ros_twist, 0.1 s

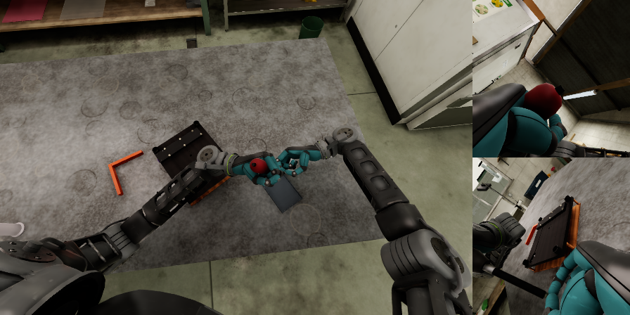R 436 -47 124, -97 19 -17, 23 92 -31, 0, tips 18 41 106, 19 53 107, 7 45 63, -10 43 56. L 340 -30 290, -54 -82 18, -77 39 -51, 0, tips 35 -64 103, 20 -38 68, 6 -37 68, -9 -34 61. Base. Camera 211 22 739, 33 14 -93, 40 -92 0

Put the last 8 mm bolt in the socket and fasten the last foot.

right_twist: {linear: {x: -0.003, y: -0.006, z: 0.007}, angular: {x: 0.00, y: 0.00, z: 0.00}}
right_gripper: {position: 0.000}
right_thumb: {thumb_x: 0.000, thumb_y: 0.000, thumb_z: 0.000}
right_index: {index_x: 0.000, index_y: 0.000, index_z: 0.000}
right_middle: {middle_x: 0.000, middle_y: 0.000, middle_z: 0.000}
right_ring: {ring_x: 0.000, ring_y: 0.000, ring_z: 0.000}
left_twist: {linear: {x: 0.000, y: 0.000, z: 0.000}, angular: {x: 0.00, y: 0.00, z: 0.00}}
left_gripper: {position: 0.000}
left_thumb: {thumb_x: 0.000, thumb_y: 0.000, thumb_z: 0.000}
left_index: {index_x: 0.000, index_y: 0.000, index_z: 0.000}
left_middle: {middle_x: 0.000, middle_y: 0.000, middle_z: 0.000}
left_ring: {ring_x: 0.000, ring_y: 0.000, ring_z: 0.000}
cmd_vel: {linear: {x: 0.000, y: 0.000}, angular: {z: 0.00}}
